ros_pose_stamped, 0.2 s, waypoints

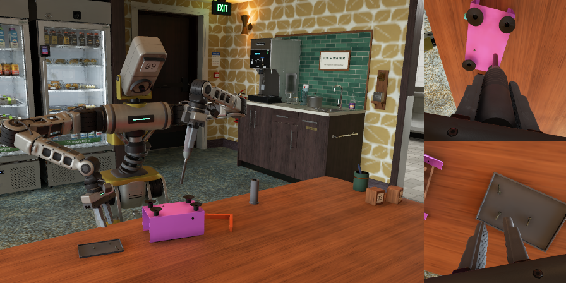R 380 -243 850, 16 21 -96, 45 -89 -12, 22. L 436 56 1113, 0 -23 -97, 99 -17 4, 32. Base. Camera 1692 -629 1411, -83 52 -20, 53 85 2
right_pose: {position: {x: 0.3803, y: -0.2432, z: 0.8499}, orientation: {x: -0.966, y: -0.222, z: -0.104, w: 0.085}}
right_gripper: {position: 0.0217}
left_pose: {position: {x: 0.4356, y: 0.0556, z: 1.1133}, orientation: {x: 0.760, y: 0.639, z: -0.075, w: 0.092}}
left_gripper: {position: 0.0318}
base: {forward: 0.0000, left: 0.0000, turn_left: 0.000}

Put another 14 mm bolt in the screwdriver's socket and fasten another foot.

right_pose: {position: {x: 0.3782, y: -0.2819, z: 0.8325}, orientation: {x: -0.990, y: -0.137, z: -0.025, w: 0.017}}
right_gripper: {position: 0.0267}
left_pose: {position: {x: 0.4467, y: 0.0501, z: 1.1231}, orientation: {x: 0.745, y: 0.652, z: -0.087, w: 0.112}}
left_gripper: {position: 0.0221}
base: {forward: 0.0008, left: 0.0000, turn_left: 0.000}
